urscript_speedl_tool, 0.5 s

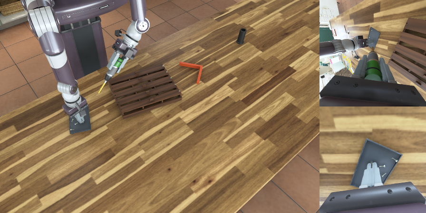R -363 1007 743, 1 100 -1, -67 0 -75, 2. L -196 806 879, -54 71 -45, 66 69 28, 33. Base. Camera 1022, 1 77 63, 100 -1 0

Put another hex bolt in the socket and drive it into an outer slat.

speedl(in_tool([0.004, 0.001, -0.047, 0.03, -0.01, -0.07]), a=5) # right
rq_move(255) # right
speedl(in_tool([0.000, 0.000, 0.000, 0.00, 0.00, 0.00]), a=5) # left
rq_move(251) # left
set_base([0.000, 0.000, 0.000])
